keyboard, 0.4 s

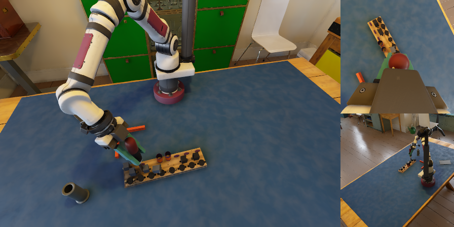R -113 457 213, 45 88 -16, -34 0 -94, 30. Camera 614, -2 77 64, 100 3 0

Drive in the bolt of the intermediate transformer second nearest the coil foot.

> x30
